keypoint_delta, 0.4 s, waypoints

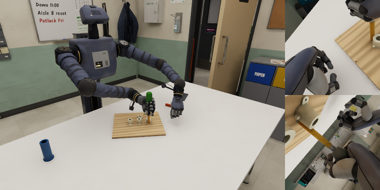R 46 498 863, 15 10 -98, 98 15 16, 0, tips 36 63 103, 19 34 73, 6 33 72, -9 28 69, -21 28 68. L 184 584 961, -17 98 1, 8 0 100, 4, tips 18 -33 106, 18 -61 108, 6 -44 74, -10 -40 66, -21 -39 59. Camera 624, 0 41 91, 100 0 0

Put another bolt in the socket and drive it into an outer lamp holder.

R500504500500498500500498500t498502499i502511483m500510484r499514481l499513478 L501501500499499495499499504t500500500i500500500m500500500r500500499l500500500
